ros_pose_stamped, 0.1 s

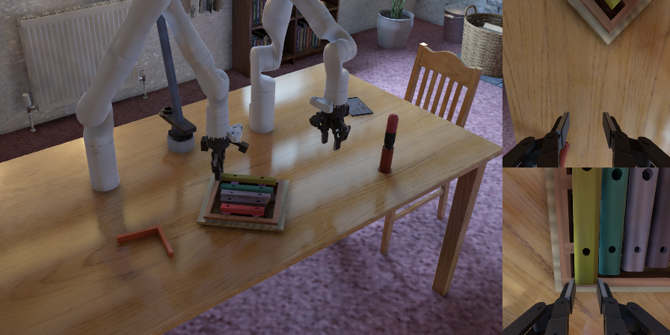R 302 -36 67, 0 1 -100, 72 -70 0, 31. L 470 293 151, 0 0 -100, -100 -2 0, 48. Camera 1621 -916 1126, -66 51 -55, 60 80 2
right_pose: {position: {x: 0.3018, y: -0.0362, z: 0.0670}, orientation: {x: -0.921, y: -0.389, z: -0.003, w: 0.004}}
right_gripper: {position: 0.0306}
left_pose: {position: {x: 0.4696, y: 0.2928, z: 0.1511}, orientation: {x: -0.713, y: 0.701, z: -0.002, w: 0.000}}
left_gripper: {position: 0.0480}

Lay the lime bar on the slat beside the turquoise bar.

right_pose: {position: {x: 0.3018, y: -0.0362, z: 0.0612}, orientation: {x: -0.921, y: -0.389, z: -0.003, w: 0.004}}
right_gripper: {position: 0.0210}
left_pose: {position: {x: 0.4696, y: 0.2927, z: 0.1511}, orientation: {x: -0.713, y: 0.701, z: -0.002, w: 0.000}}
